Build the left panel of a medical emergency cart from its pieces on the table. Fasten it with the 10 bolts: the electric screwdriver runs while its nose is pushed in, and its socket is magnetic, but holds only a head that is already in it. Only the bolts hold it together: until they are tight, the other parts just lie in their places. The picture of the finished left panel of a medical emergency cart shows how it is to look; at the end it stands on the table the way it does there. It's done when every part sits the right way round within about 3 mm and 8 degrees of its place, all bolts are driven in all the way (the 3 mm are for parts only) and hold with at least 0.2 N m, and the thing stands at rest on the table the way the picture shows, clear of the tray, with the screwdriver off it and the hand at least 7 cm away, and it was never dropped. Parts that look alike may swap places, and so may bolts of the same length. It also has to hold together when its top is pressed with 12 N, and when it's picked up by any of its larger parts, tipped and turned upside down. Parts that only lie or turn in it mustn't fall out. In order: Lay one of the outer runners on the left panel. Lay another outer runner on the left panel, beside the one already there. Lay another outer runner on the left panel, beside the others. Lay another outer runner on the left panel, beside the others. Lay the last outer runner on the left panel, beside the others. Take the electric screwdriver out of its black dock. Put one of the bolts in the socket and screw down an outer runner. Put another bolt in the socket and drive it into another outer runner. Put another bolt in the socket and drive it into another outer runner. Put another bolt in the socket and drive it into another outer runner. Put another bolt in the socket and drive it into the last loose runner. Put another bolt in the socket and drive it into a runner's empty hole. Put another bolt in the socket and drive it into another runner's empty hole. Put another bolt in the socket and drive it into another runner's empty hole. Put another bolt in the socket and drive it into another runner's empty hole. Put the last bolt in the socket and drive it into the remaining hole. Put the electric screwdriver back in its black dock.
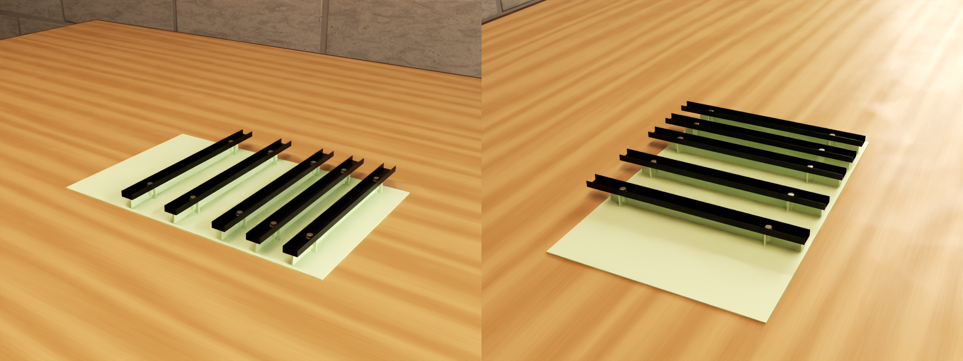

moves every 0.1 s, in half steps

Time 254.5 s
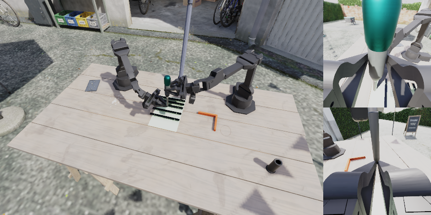C547 R500685421583528452449500414002 L498651422404525513514500599029

R496448501491500493500 L504486499499500503500
R496440499489500493500
R496438495489500491500 L505486496
R498446494491500493500 L504480494497500503500
R499454492 L502474495496500506500
R499454492493498492500 L502474495496504506500
R501452491493494492500 L501474496496508506500
R503452490491486493500 L501476496496514506500
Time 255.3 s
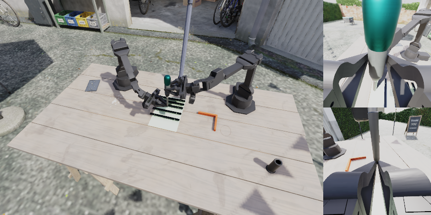C547 R500685422584528453451501413002 L498651423404525516516500599029

R505452490491482493500 L501476496496518506500
R505452490491478493500 L501478497495520504500
R506452492491478493500 L501478497495522504500
R506452492491476493500 L502478499495522504500
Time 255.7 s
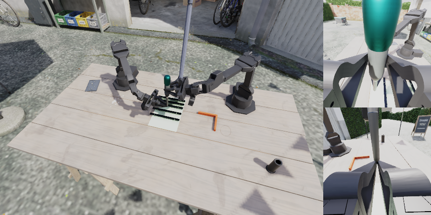C547 R500684421588527462460500408001 L498651423407525526527501596029

R506452494491476493500 L502480499495522504500
R506454494491476493500 L502480499497522503500
R506454494491478493500 L502480499497522503500
R506454494492478494500 L504480501499522504500
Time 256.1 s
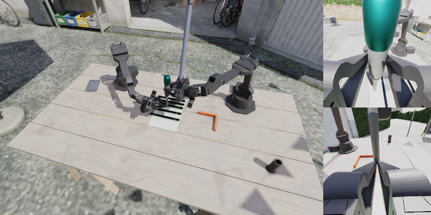C547 R500684421593527473472500404001 L498651423411525537539501592029

R506454494492478494500 L504480501499522504500
R504452494491476493500 L504480501499522504500
R504452494491476493500 L503478501498524505500
R504452494493476492500 L503478503498524505500
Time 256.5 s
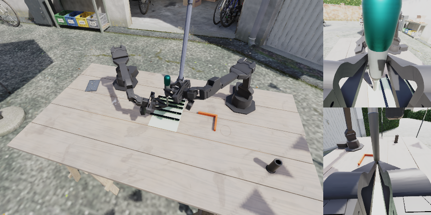C547 R501684421595527485485500401001 L498651424416525548550501587029

R505454496493478492500 L503478503499522504500
R503456497491482493500 L505478502499518503500
R504454499491486493500 L505476502497514503500
R503446501 L507470508496508506500
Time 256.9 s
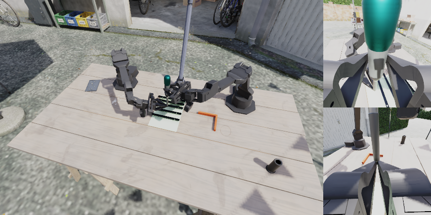C547 R501684421597526496496499400001 L498651424422525557559500581029

R504440505491498493500 L508466510494502506500
R503442503489502493500 L508466510494498508500
R503444501489506493500 L507466508496496508500
R503452501492504494500 L506464506496496508500
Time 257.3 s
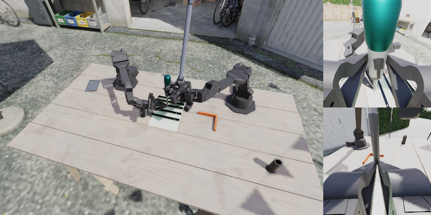C547 R501684421596526496496499400001 L498651424422525557559501580029

R501454502492504496500 L506458506
R501452502
hold
hold
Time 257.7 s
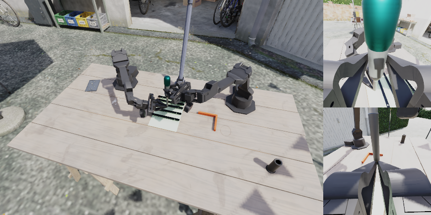C547 R501684420596527495495499400001 L498651424422526557559501581029

hold
R501450504494500494500
hold
hold
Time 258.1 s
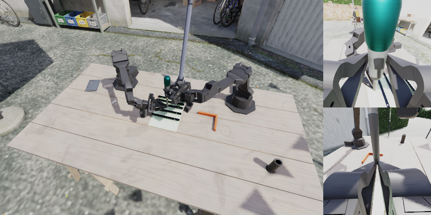C547 R501684420596527495495499400001 L498651424422526557559501581029

hold
hold
hold
hold
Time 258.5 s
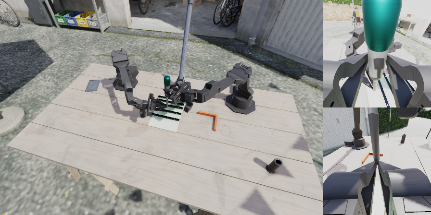C547 R501684420596527495495499400002 L498651424422526557559500581029

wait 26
R501450504
R504446505491500493500 L508458510
R504444505 L508460510494498508500
R504442505490504491500 L508462510494496506500
R504440505490510491500 L508462510494490506500
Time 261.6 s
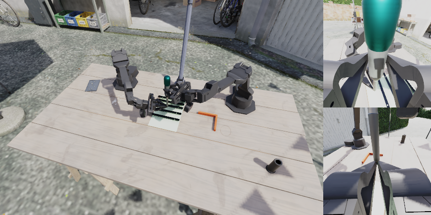C547 R501684420596527495495499400002 L498651424421526556558500582029

R502440506490516491500 L508462510496486508500
R503438508489520493500 L508458510496482508500
R501438508489522493500 L508458510496478508500
R501438508491524493500 L508460510496478508500
